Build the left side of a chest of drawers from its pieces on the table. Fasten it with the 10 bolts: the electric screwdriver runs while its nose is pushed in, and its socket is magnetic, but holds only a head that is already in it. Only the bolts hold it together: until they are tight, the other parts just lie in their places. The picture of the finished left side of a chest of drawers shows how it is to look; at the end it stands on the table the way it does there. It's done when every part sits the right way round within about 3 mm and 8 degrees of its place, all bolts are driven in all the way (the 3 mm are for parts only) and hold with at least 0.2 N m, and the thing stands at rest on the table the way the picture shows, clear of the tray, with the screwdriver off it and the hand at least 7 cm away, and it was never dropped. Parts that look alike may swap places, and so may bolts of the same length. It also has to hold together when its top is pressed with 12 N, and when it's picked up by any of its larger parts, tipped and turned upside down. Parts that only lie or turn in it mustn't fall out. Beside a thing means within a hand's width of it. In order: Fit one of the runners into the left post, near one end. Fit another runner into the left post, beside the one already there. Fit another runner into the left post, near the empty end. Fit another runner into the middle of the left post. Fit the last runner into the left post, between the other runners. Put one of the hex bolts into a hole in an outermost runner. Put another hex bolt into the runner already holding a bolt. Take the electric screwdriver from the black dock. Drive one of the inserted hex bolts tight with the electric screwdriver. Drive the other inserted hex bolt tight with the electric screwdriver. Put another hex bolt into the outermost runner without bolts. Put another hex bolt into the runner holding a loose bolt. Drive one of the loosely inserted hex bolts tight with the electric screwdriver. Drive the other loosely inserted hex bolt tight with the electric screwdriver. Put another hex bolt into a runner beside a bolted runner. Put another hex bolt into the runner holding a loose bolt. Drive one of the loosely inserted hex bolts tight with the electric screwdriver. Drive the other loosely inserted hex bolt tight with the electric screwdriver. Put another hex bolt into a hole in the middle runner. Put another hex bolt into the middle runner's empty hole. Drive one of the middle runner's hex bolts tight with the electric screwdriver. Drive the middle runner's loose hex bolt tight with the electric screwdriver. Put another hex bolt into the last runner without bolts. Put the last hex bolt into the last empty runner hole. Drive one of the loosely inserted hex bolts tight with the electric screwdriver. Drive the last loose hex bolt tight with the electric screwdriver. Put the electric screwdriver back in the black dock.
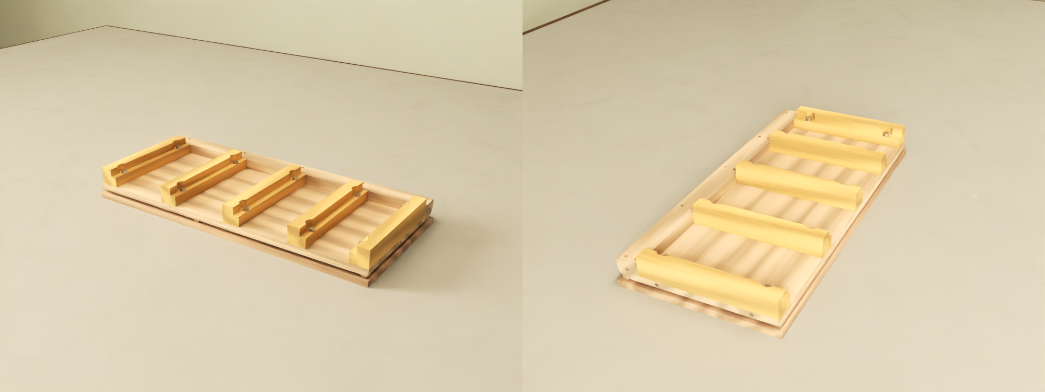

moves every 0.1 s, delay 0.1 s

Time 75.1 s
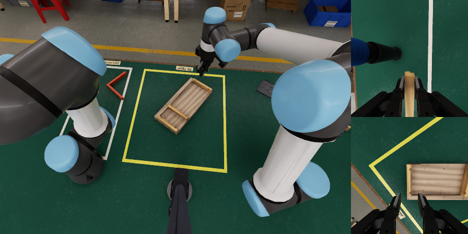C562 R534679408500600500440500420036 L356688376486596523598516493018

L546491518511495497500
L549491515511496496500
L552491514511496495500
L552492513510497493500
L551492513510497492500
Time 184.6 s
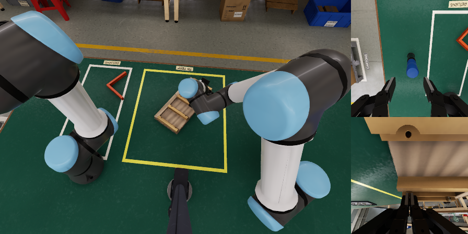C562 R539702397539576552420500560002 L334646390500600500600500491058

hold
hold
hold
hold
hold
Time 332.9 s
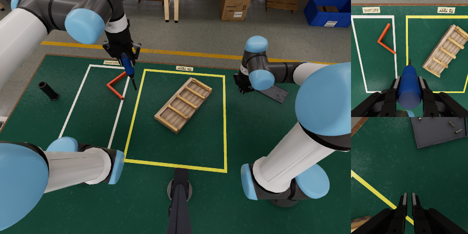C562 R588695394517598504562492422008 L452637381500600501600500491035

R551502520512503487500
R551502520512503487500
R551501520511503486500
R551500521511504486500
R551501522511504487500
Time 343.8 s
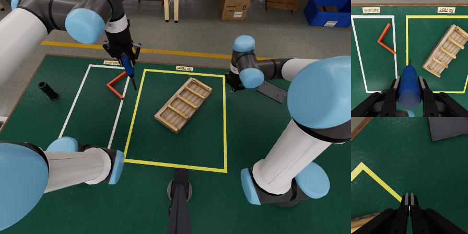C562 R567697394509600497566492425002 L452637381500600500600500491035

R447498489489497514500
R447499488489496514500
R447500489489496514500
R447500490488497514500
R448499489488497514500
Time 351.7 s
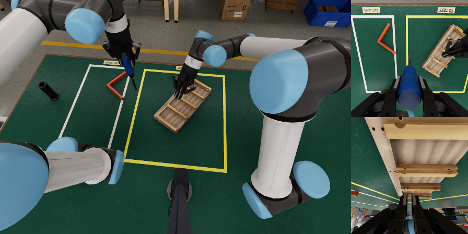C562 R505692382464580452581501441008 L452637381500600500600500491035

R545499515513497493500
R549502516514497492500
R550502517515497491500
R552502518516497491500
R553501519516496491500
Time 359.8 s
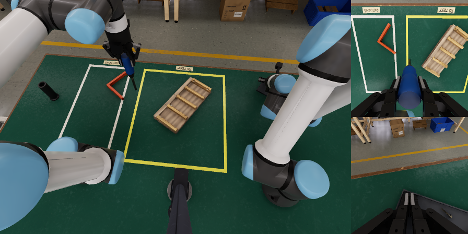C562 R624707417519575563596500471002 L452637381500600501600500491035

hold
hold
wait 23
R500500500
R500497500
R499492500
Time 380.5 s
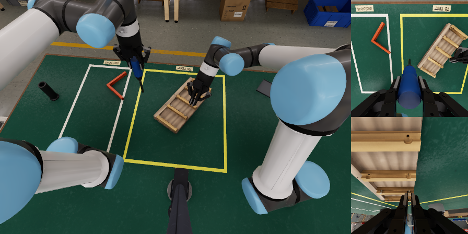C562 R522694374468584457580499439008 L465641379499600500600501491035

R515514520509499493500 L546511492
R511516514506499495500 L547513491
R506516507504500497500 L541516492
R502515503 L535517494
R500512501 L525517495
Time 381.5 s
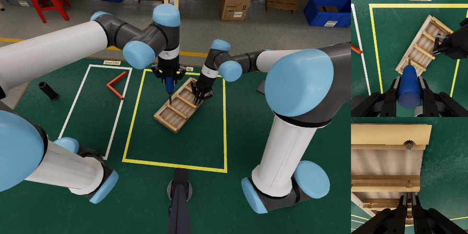C562 R527704381474590466580500440008 L493657374500600501600500491035

hold
L500500500
hold
hold
hold
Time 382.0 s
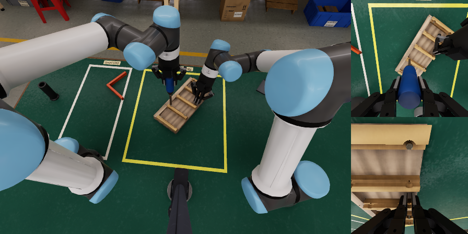C562 R527704381474590466580500440008 L493657374500600501600500491035

hold
hold
hold
hold
hold
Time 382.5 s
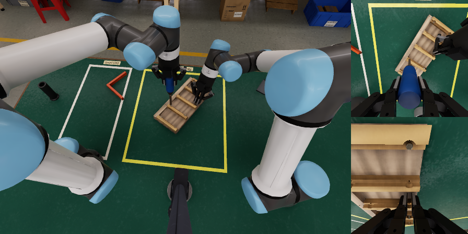C562 R527704381474590466580500440008 L493657374500600501600500491035

hold
hold
hold
hold
hold
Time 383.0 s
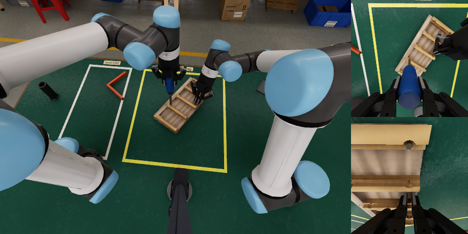C562 R527704381474590466580500440008 L493657374500600501600500491035

hold
hold
hold
hold
hold
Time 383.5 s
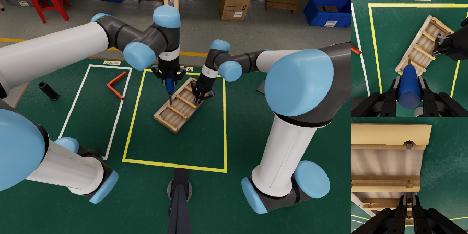C562 R527704381474590466580500440008 L493657374500600501600500491035

hold
hold
hold
hold
hold
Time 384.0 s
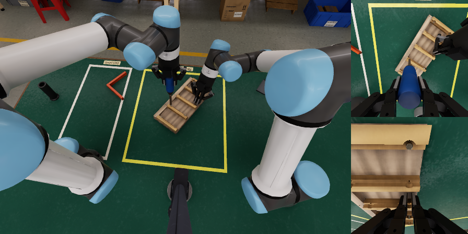C562 R527704381474590466580500440008 L493657374500600501600500491035

hold
hold
hold
L500500500
L501503499
L501505499
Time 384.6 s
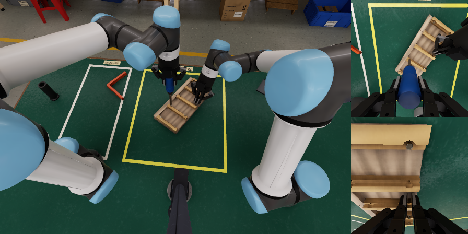C562 R527704381474590466580500440008 L493658374500600501600500491035

L501505500
L500505500
L500506500
hold
hold
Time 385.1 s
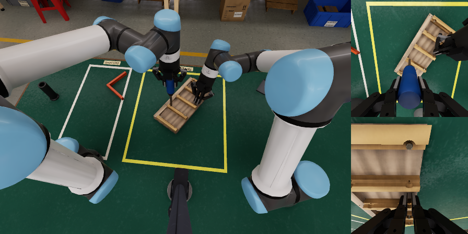C562 R527704381474590466580500440008 L493660374500600500600500491035

hold
L500504499
L500504500
hold
L499504500
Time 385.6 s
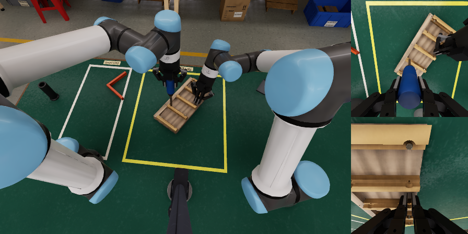C562 R527704381474590466580500440008 L494661374500600500600500491035

hold
hold
L500504500
hold
hold
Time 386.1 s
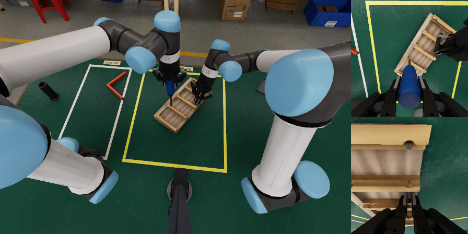C562 R527704381474590466580500440008 L493661374500600500600500491035

hold
hold
hold
hold
L500504500
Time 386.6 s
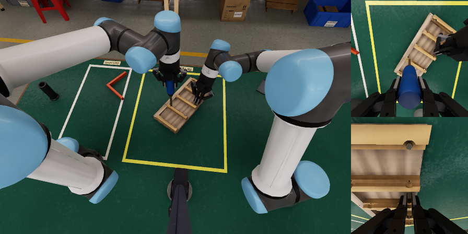C562 R527704381474590466580500440008 L493661374500600500600500491035

hold
L499504500
L499504500
hold
L500505500
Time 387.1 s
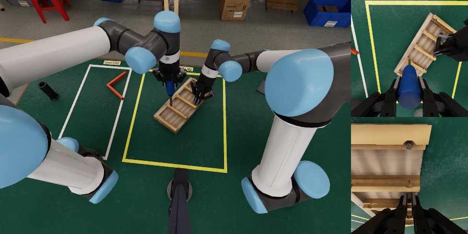C562 R527704381474590466580500440008 L493661374500600500600500491035

hold
hold
hold
hold
hold
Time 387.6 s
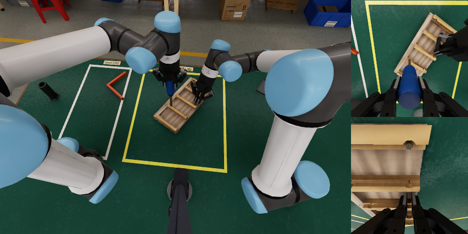C562 R527704381474590466580500440008 L493661374500600500600500491035

hold
hold
hold
hold
hold
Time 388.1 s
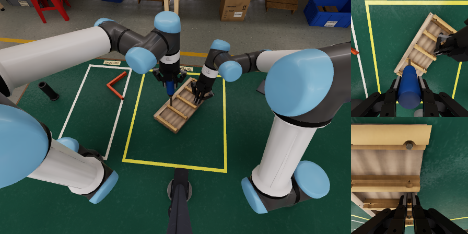C562 R527704381474590466580500440008 L493662374500600500600500491035

L500505500
hold
hold
hold
L499504500
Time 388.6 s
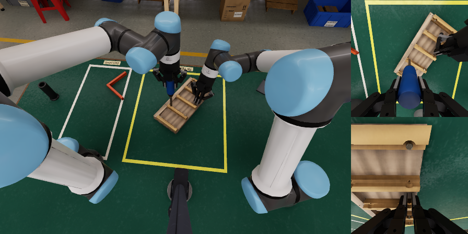C562 R527704381474590466580500440008 L494662374500600500600500491035

hold
hold
L500504500
hold
hold
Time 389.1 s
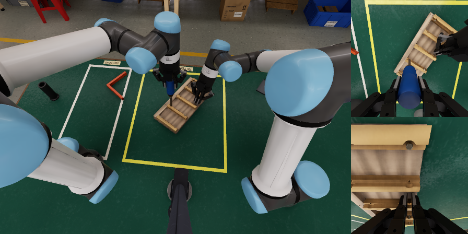C562 R527704381474590466580500440008 L493662374500600500600500491035

hold
hold
hold
L500504500
L500505500
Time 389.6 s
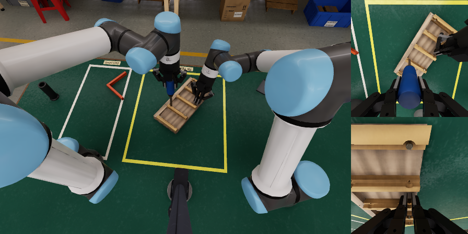C562 R527704381474590466580500440008 L493662374500600500600500491035

hold
hold
hold
hold
hold
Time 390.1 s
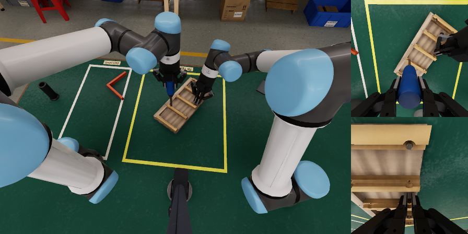C562 R527704381474590466580500440008 L494662374500600500600500491035

L499505500
hold
hold
hold
hold
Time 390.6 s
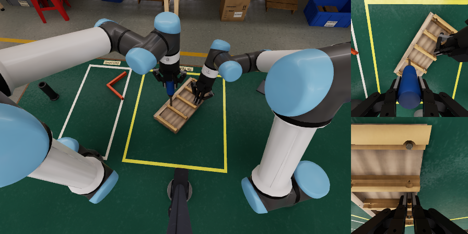C562 R527704381474590466580500440008 L493662374500600500600500491035

hold
hold
hold
hold
hold
hold
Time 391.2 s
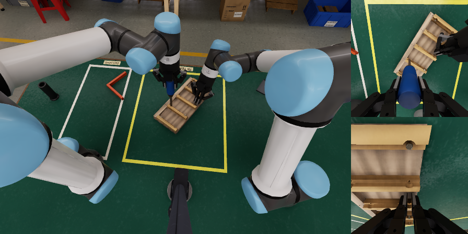C562 R527704381474590466580500440008 L493662374500600500600500491035

L500504499
R500506499 L500502499
L500499500
L499495500
L499491499
L502488498
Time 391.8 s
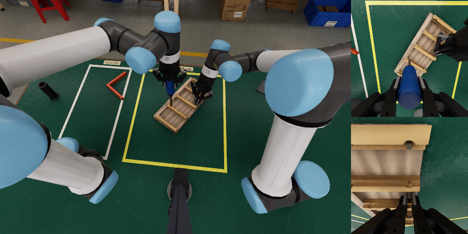C562 R527704381474590466580500440008 L493660374500600501600500491035

L507487495
L515491489
L522494483
L527496478
L527498477
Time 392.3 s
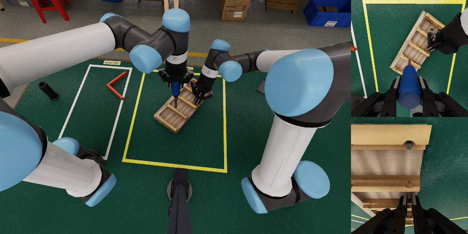C562 R527704381474590466580500440008 L503656367500600501600500491035

L523501481
L516502488
L509502494
L504502498
hold
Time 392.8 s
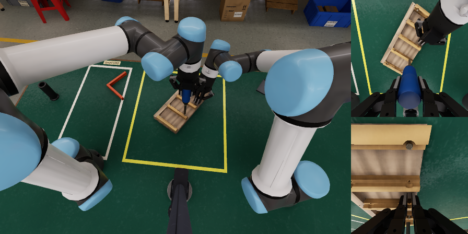C562 R527704381474590466580500440008 L511657361500600501600500491035

hold
hold
hold
hold
hold
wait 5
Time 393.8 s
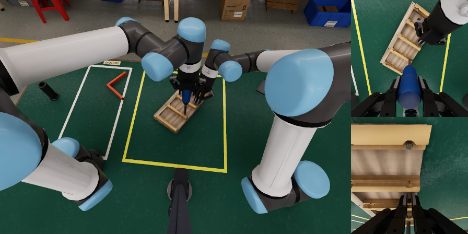C562 R527704381474590466580500440008 L510657361500600501600500491035

hold
hold
hold
hold
hold
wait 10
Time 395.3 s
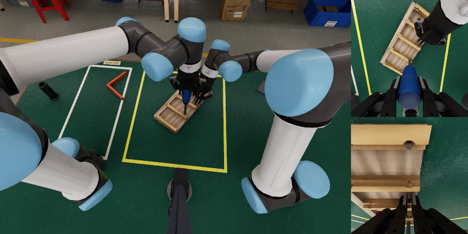C562 R527704381474590466580500440008 L510657361500600501600500491035

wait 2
L500502499
L501504499
L501505500
L500505500
L500505500
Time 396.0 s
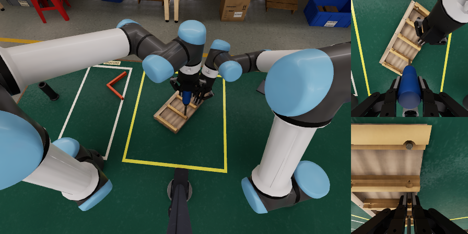C562 R527704381474590466580500440008 L511659361500600500600500491035

L500505500
hold
L500503500
hold
L499504500
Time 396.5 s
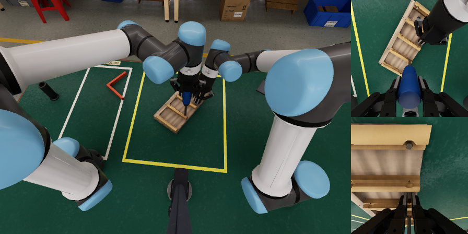C562 R527704381474590466580500440008 L511660361500600500600500491035

L499504499
hold
L500504500
hold
L500504500
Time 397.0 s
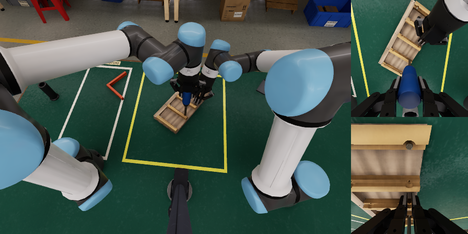C562 R527704381474590466580500440008 L511661361500600501600500491035

hold
hold
L499504500
hold
hold
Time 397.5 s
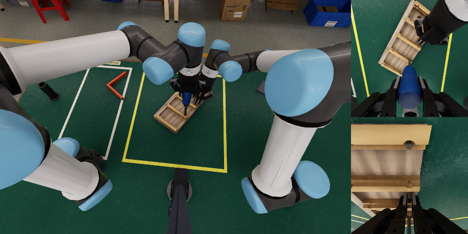C562 R527704381474590466580500440008 L511661361501600501600499491035

L500504500
hold
hold
L500505499
hold
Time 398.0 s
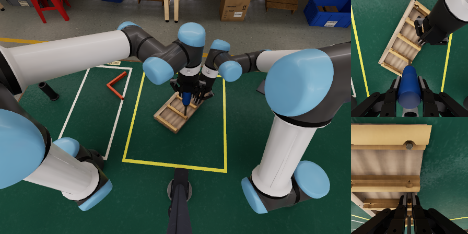C562 R527704381474590466580500440008 L511661361500600501600500491035

hold
hold
hold
hold
L499505500
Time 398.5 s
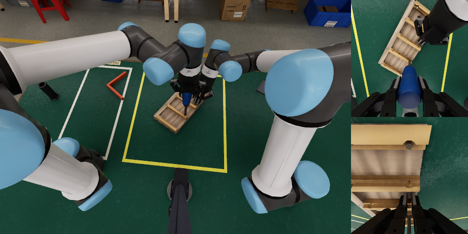C562 R527704381474590466580500440008 L511661361500600501600500491035

hold
hold
hold
hold
hold
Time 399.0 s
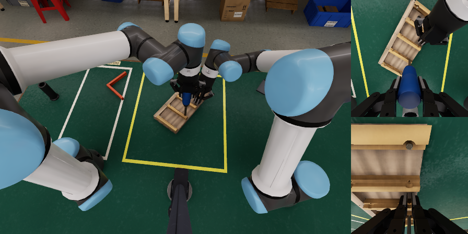C562 R527704381474590466580500440008 L511661361501600501600500491035

L500505500
hold
hold
hold
hold
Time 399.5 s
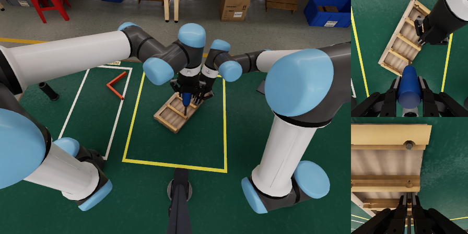C562 R527704381474590466580500440008 L511662361500600501600500491035

hold
L499505500
hold
hold
hold
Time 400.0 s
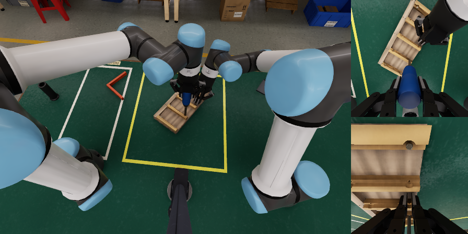C562 R527704381474590466580500440008 L511662361501600500600499491035

hold
hold
hold
hold
hold
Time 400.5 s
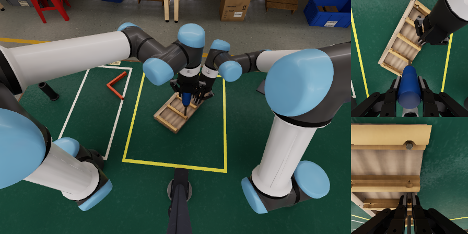C562 R527704381474590466580500440008 L511662361501600500600499491035

hold
L500505499
hold
hold
hold
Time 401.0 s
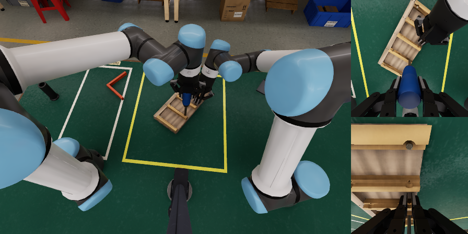C562 R527704381474590466580500440008 L511662361500600501600500491035

hold
L499505500
hold
hold
hold
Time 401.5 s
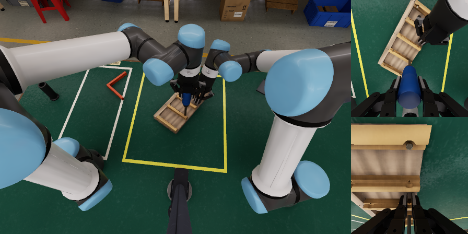C562 R527704381474590466580500440008 L511662361500600501600500491035

L500505500
hold
hold
L499505499
hold
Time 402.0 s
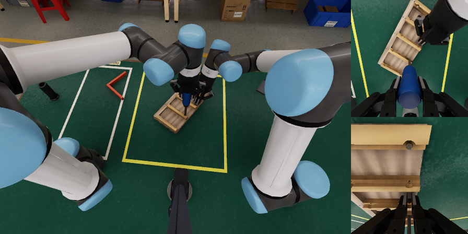C562 R527704381474590466580500440008 L511662361500600501600500491035

hold
L500505500
hold
hold
hold
